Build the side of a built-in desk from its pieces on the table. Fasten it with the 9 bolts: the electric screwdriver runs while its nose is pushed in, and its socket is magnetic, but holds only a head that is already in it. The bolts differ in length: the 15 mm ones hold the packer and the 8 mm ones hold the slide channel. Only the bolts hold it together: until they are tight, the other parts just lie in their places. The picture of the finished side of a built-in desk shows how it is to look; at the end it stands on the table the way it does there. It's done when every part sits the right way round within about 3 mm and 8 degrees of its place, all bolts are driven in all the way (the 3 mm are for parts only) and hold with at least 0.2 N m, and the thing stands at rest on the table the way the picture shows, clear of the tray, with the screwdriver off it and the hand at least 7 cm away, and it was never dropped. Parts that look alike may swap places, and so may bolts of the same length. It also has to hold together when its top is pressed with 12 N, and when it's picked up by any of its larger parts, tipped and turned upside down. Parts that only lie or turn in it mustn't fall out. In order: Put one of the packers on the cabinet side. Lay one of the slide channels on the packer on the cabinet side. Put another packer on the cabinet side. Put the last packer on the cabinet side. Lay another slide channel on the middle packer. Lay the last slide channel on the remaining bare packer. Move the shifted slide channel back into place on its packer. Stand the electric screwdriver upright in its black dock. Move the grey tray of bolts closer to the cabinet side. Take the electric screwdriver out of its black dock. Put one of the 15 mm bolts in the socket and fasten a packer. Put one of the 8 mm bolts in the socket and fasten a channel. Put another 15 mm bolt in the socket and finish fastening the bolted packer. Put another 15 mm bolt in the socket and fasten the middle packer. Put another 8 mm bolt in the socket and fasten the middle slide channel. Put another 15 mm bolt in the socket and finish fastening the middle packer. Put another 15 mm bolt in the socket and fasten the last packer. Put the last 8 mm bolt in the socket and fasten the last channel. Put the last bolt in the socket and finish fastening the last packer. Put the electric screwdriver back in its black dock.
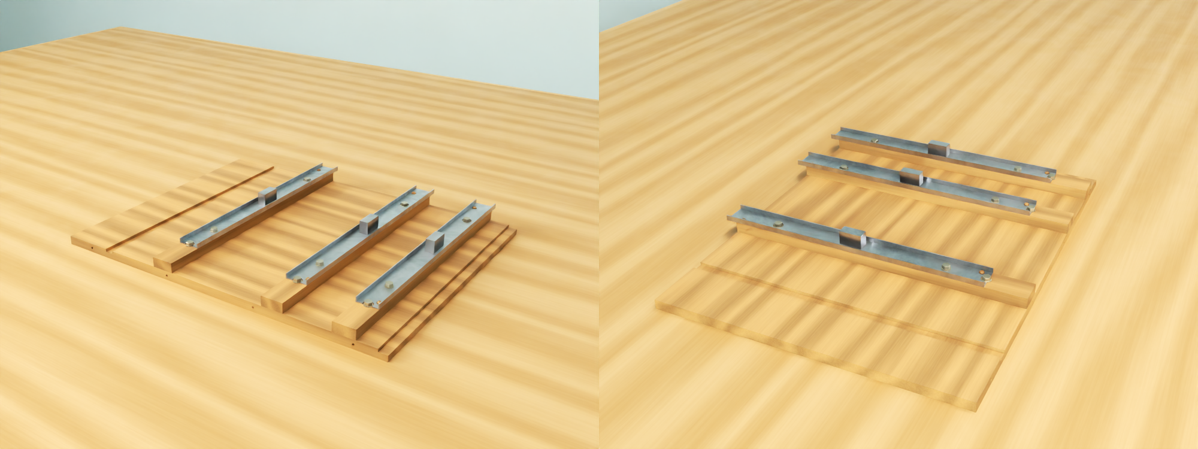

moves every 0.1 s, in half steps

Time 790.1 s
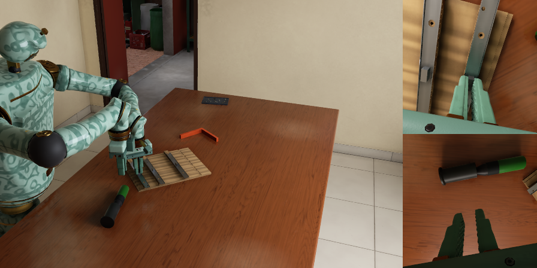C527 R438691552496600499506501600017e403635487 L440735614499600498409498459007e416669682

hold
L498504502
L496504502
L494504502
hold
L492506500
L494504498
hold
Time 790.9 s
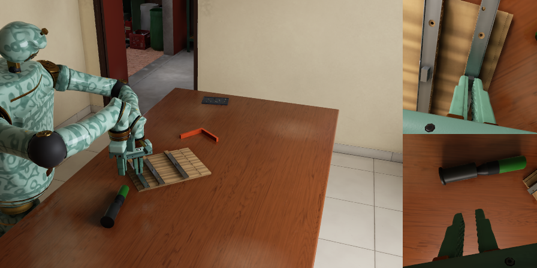C527 R438691552496600499506501600017e403635487 L440735614499600499409498459007e416669682

hold
L496506498500502502500
hold
L496504500500500502500
hold
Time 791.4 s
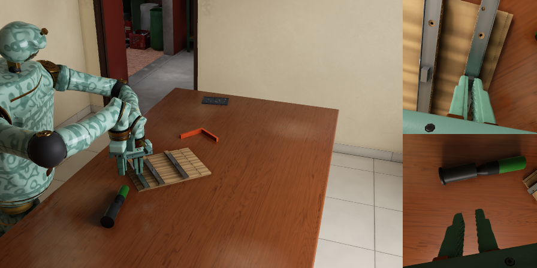C527 R438691552496600499506501600017e403635487 L440735614498600498409498459007e416669682

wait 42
L494504500
hold
L492504500
hold
hold
L492506502500502502500
hold
L490504500500500502500
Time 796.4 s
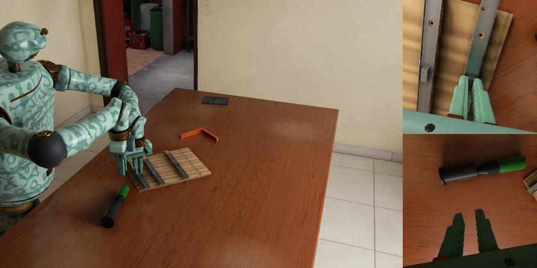C527 R438691552496600499507501600017e403635487 L440735614499600499409498459007e416669683

hold
L492506498
L494506496
L496504498500502502500
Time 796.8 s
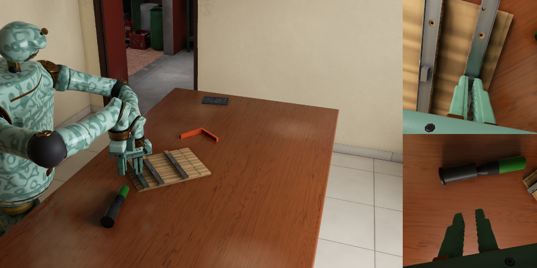C527 R438691552496600499506501600017e403635487 L440735614499600499409499459007e416669682

L496504498500500502500
L498504500
hold
L496504502
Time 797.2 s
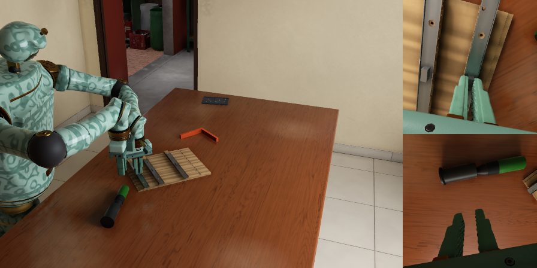C527 R438691552496600499506501600017e403635487 L440735614499600499409498459007e416669682

hold
L494504502
hold
L492504500
L492506498
hold
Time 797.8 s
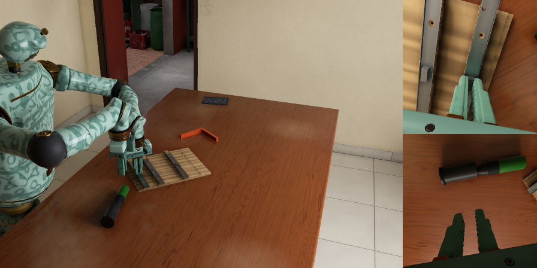C527 R438691552496600499506501600017e403635487 L440735614499600499409499459007e416669682

L494504498
hold
hold
L494504500
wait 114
L496504500
L498504500
hold
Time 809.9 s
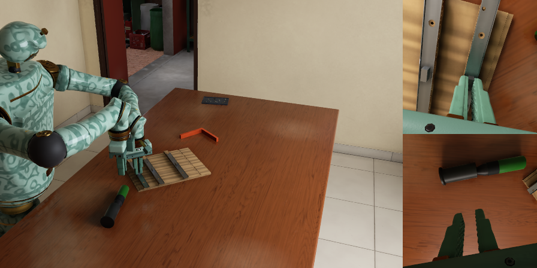C527 R438691552496600499506501600017e403635487 L440735614499600499409498459007e416669682

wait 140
L498504500
hold
hold
hold
hold
hold
hold
hold
hold
hold
hold
hold
hold
hold
hold
hold
hold
hold
hold
hold
hold
hold
hold
hold
hold
hold
hold
hold
hold
hold
hold
hold
hold
hold
hold
hold
hold
hold
hold
hold
hold
hold
hold
hold
hold
hold
hold
hold
hold
hold
hold
hold
hold
hold
hold
hold
hold
hold
hold
hold
hold
hold
hold
hold
hold
hold
hold
hold
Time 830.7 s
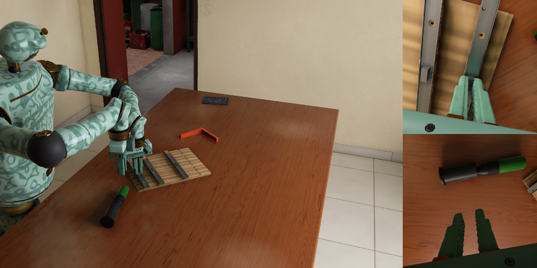C527 R438691552496600499506501600017e403635487 L440735614498600499409498459007e416669682

L498504500500500500515
L498502500500500500512
hold
L500494500
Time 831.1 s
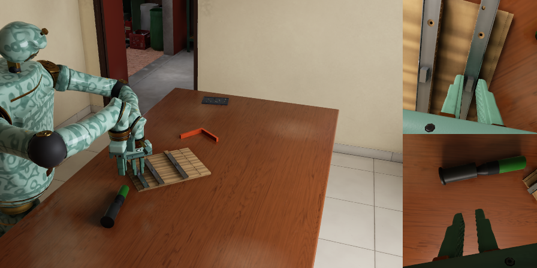C527 R438691552496600499506501600017e403635487 L439736614498600499409498459019e416669682

L500492500
L500478500
L498462500
L498444502
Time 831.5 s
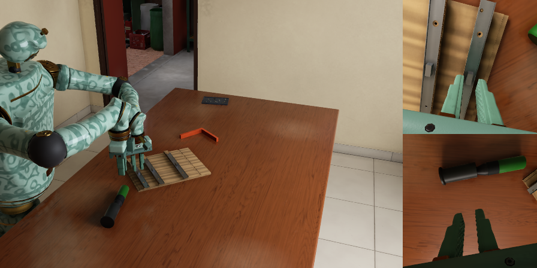C527 R438691552496600499506501600017e403635487 L439730614499600499409498459019e416667683

L498434502
L500438500
L500450500
L500470500
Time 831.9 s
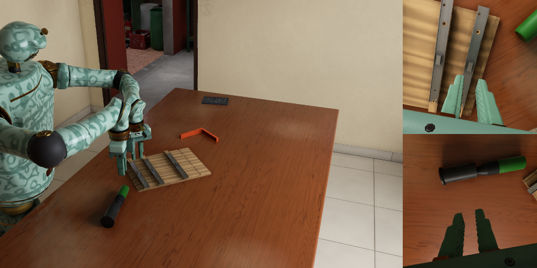C527 R438691552496600499507501600017e403635487 L440718614499600499409498459019e418659684

hold
hold
hold
L498500500
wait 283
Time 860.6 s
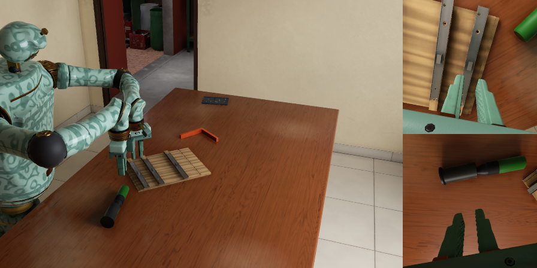C527 R438691552496600499506501600017e403635487 L440718614498600499409498459019e418658684

L500498500500498500500
L504498502500486500500
L512498506500470500505
L520496510500452500500
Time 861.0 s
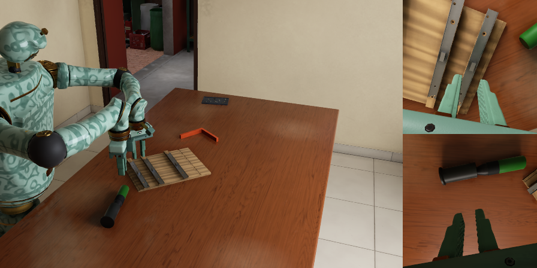C527 R438691552496600499506501600017e403635487 L441717615498600498416498446024e418657684

L526494512500436500500
L532494514500424498500
L532496514500420498500
L534494516500420500500
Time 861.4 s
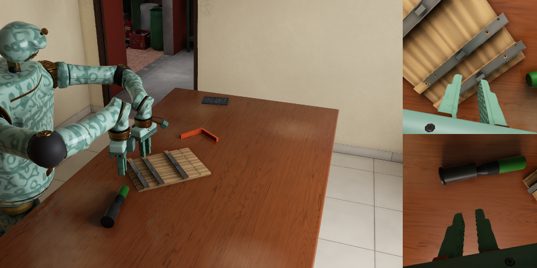C527 R438691552496600499506501600017e403635487 L449717618500600498458498409024e419653684

L534494516500418500500
L534494516500418498500
L532494514500418498505
L532494516500418500500
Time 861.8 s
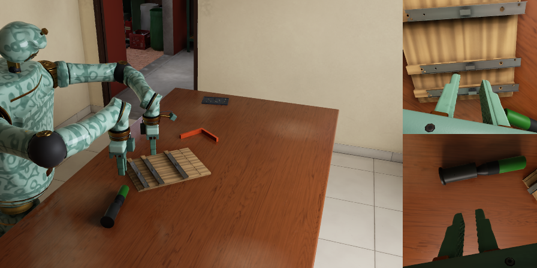C527 R438691552496600499506501600017e403635487 L456716621501600498510498401029e419650684

L532494516500418500500
L534496516500420500500
L534496514500420498500
L534496514500418498500
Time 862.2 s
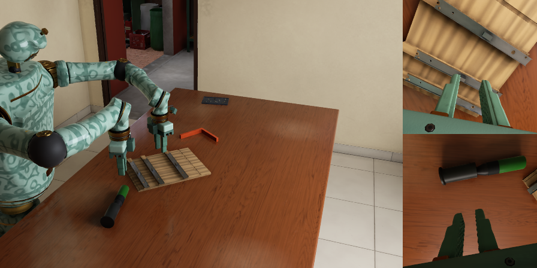C527 R438691552496600499506501600017e403635487 L464715625502600499571498430029e420647683

L534494516500418500500
L534494516500418500500
L532494516502418500505e506480486
L532494514500420498500
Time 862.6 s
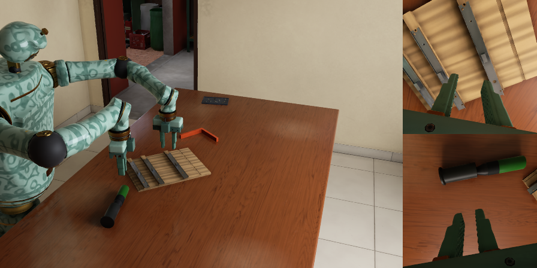C527 R438691552496600499506501600017e403635487 L471714629502600501599498484034e421643681

L532496516500422498500
L530500514500428500500
L524506512500440500500
L516516508500458500500
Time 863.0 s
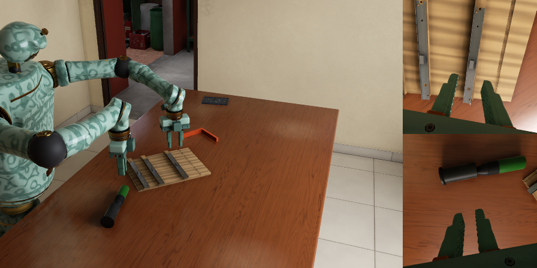C527 R438691552496600499506501600017e403635487 L477715632502600501595498532034e422642678

L508524504500476500503
L502518502500490498500
L500506500500498498495
hold
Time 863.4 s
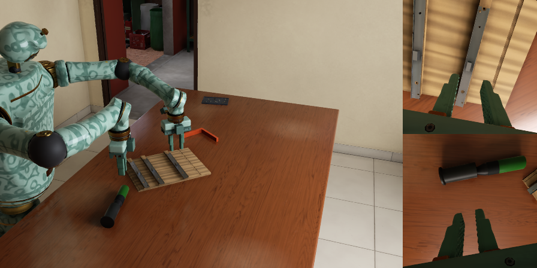C527 R438691552496600499506501600017e403635487 L478718633502600501592498539032e422644677

hold
hold
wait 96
L498506500
L498520500
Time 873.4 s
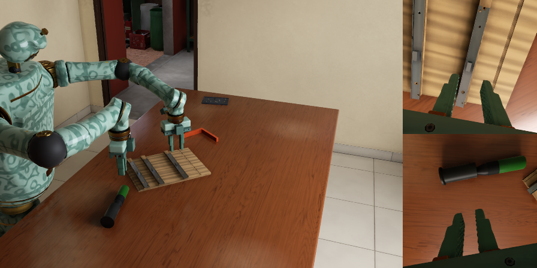C527 R438691552496600499506501600017e403635487 L478719633502600501592498539032e423644677

L498532500
L498542500e502518492
L498544500
L498538500
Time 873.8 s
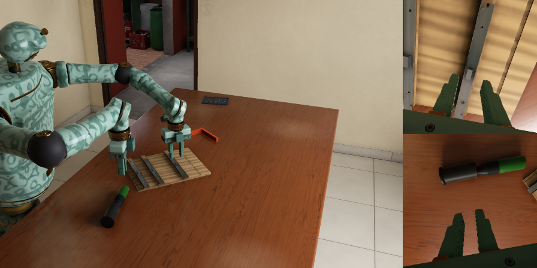C527 R438691552496600499506501600017e403635487 L477728633502600501592498539032e423648676

L498530500
L500526500
L498522500
L498518500
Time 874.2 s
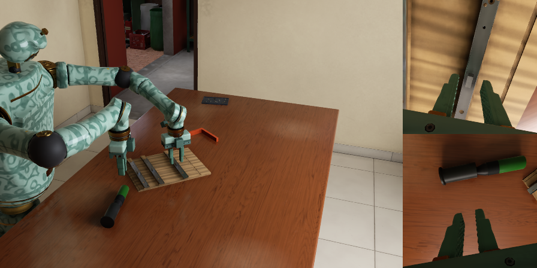C527 R438691552496600499506501600017e403635487 L477734633502600501592498539032e423652674

L500514500
L500508500
L500504500
hold
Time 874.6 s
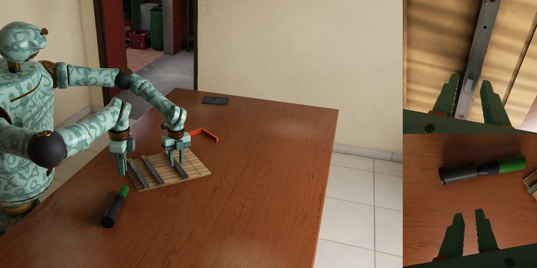C527 R438691552496600499506501600017e403635487 L478736632502600501592498539032e423653674

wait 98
L498498500
L496496500
hold
hold
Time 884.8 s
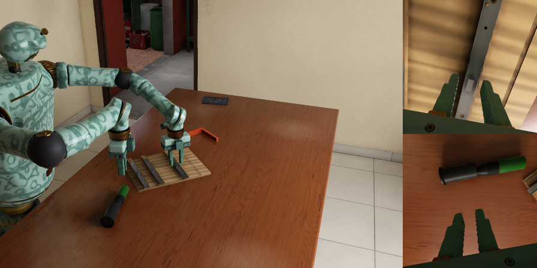C527 R438691552496600499506501600017e403635487 L477735632502600501592498539032e423653674

L500498500500500500468
hold
hold
hold
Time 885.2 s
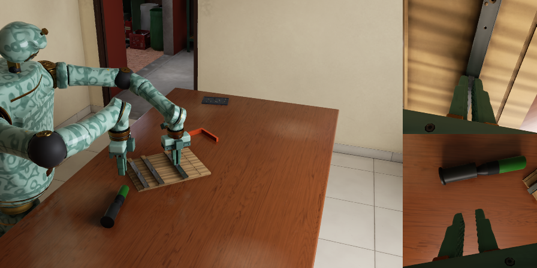C527 R438691552496600499506501600017e403635487 L477735632502600501592498539007e423653674

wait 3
L498498500500500500500
L498496500
L498494500
L500492500
hold
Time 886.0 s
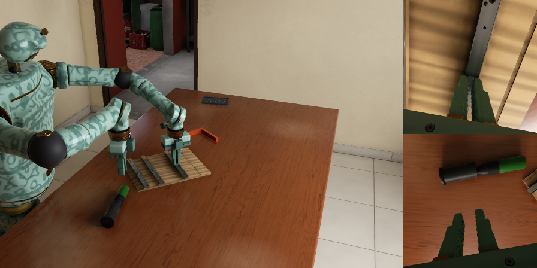C527 R438691552496600499506501600017e403635487 L477734633502600501592498539007e423653674

L502498502500498500500
L502500502
L502500502500496500500
L502500502
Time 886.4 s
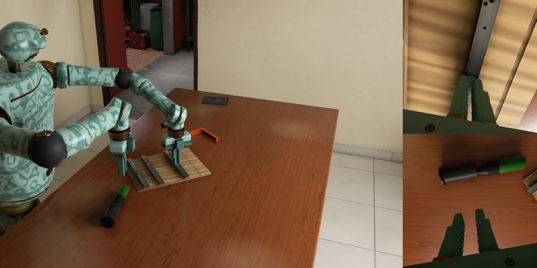C527 R438691552496600499506501600017e403635487 L478735633502600501591498540007e423653674

hold
hold
hold
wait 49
L500500500
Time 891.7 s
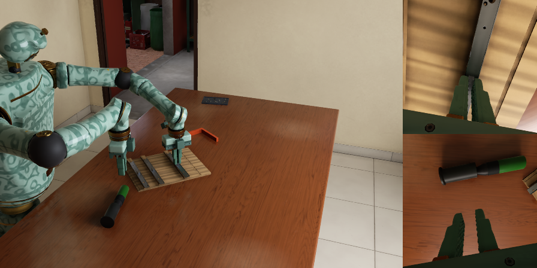C527 R438691552496600499506501600017e403635487 L478735633502600501591498541007e423653674

L500502500
L500504500
L500506500
L498506502
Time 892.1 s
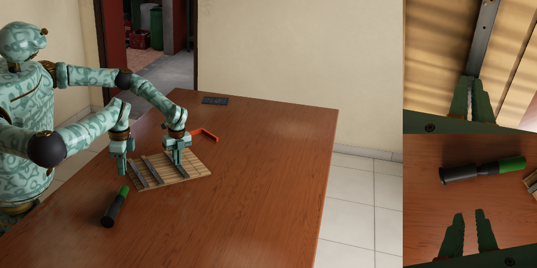C527 R438691552496600499506501600017e403635487 L478735633502600501591498541007e423654673

hold
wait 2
L496504500
hold
L498504498
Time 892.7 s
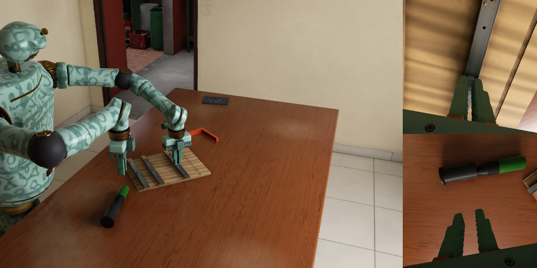C527 R438691552496600499506501600017e403635487 L478735633502600501591497541007e423654674

hold
L500504500
hold
L500506502
L500504502
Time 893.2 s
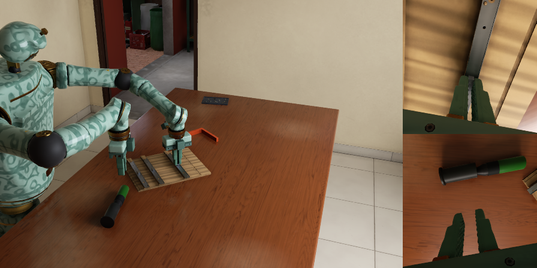C527 R438691552496600499506501600017e403635487 L478735633502600501591498541007e423654673

hold
hold
L498504502
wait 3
Le486564506
